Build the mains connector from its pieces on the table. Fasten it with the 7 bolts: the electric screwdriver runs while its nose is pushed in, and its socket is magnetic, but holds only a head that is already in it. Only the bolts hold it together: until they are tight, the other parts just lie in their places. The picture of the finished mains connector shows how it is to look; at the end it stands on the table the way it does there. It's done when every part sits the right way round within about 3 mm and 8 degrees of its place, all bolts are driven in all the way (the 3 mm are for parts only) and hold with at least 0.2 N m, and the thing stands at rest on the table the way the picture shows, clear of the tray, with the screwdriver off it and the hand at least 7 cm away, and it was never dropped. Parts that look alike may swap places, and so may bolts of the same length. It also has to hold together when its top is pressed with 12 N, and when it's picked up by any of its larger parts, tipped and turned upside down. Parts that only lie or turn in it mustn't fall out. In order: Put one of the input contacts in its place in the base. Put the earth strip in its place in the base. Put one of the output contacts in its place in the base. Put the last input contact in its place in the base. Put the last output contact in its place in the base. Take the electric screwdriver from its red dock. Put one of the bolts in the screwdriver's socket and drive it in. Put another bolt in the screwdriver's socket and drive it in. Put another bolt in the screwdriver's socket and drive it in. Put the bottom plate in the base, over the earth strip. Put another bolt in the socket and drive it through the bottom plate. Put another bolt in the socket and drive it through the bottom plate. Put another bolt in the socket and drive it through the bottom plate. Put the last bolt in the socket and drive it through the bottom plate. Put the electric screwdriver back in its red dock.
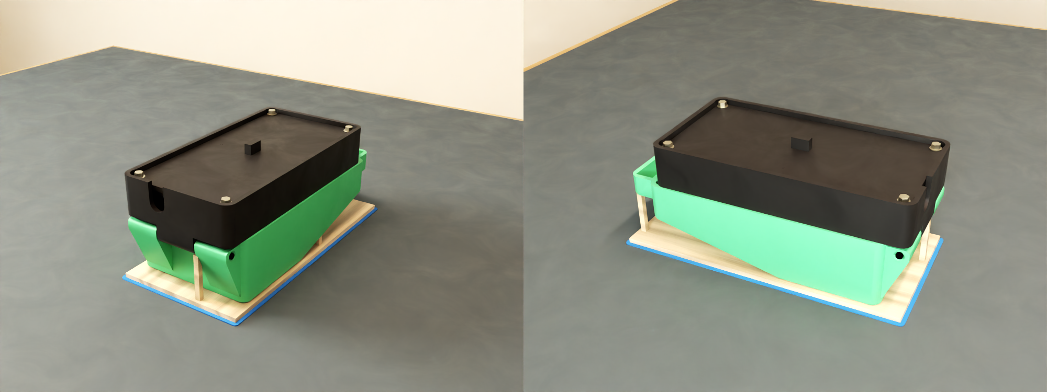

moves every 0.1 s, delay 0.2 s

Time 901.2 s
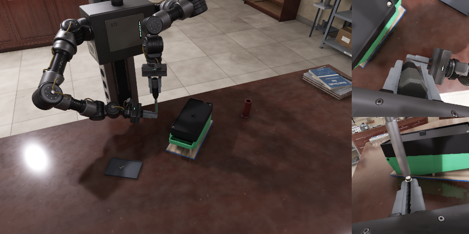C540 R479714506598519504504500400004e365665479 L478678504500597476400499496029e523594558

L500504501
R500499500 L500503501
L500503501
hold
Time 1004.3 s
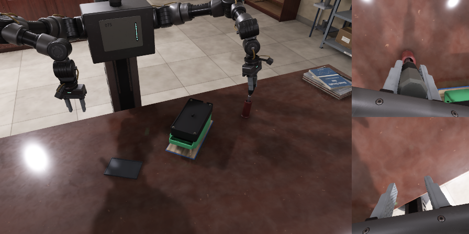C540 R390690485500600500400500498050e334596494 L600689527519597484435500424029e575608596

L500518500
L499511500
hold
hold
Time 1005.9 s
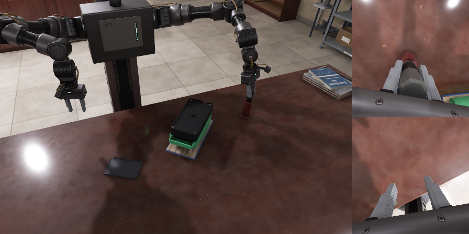C540 R390690485500600500400500498050e334596494 L600698526519597483435500424029e575612595

L499501500
L499501500500500500500
L499502500
L500502500
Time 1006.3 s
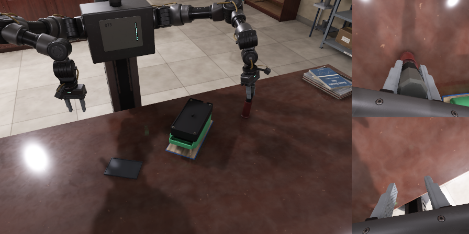C540 R390690485500600500400500498050e334596494 L599699526518597483435499424029e576613595

L500502500
L499502500
L500499500
hold
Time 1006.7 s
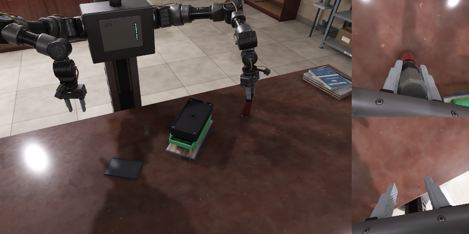C540 R390690485500600500400500498050e334596494 L599700526518597484435499424029e576613594

hold
hold
hold
hold
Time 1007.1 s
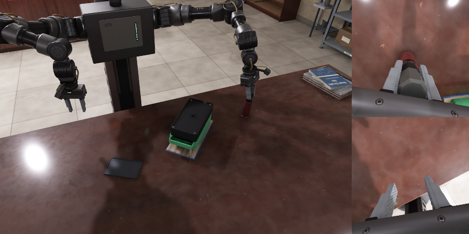C540 R390690485500600500400500498050e334596494 L599700526518597484435499424029e576613594

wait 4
L500500500500500500521
hold
hold
Le501504502
hold
hold
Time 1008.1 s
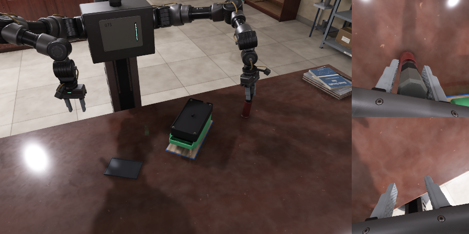C540 R390690485500600500400500498050e334596494 L599700526518597484435499424050e576614594

L499498500
L498494501
L498487502
L496478504
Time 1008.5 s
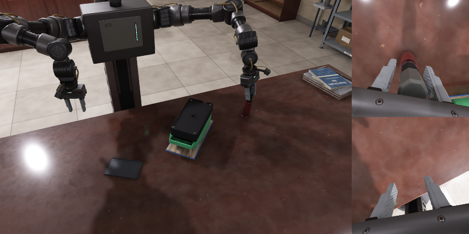C540 R390690485500600500400500498050e334596494 L599700526518597484435499424050e576614595

L494469506
L493465507
L493465506
L494471505
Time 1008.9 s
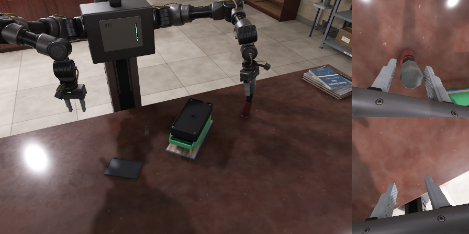C540 R390690485500600500400500498050e334596494 L598690528518597483435499424050e576609599

L496479503
L498489502
hold
hold
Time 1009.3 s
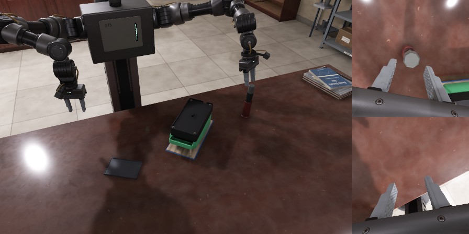C540 R390690485500600500400500498050e334596494 L595680530518597483435499424050e575605601

hold
hold
hold
hold
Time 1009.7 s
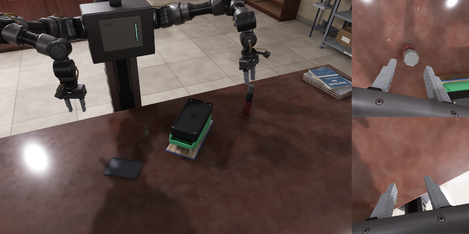C540 R390690485500600500400500498050e334596494 L595679530518597484435499424050e575605600

hold
hold
hold
hold
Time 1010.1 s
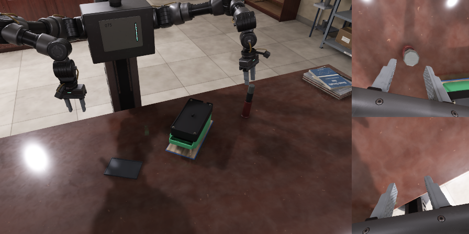C540 R390690485500600500400500498050e334596494 L595679530518597484435499424050e575605600

done
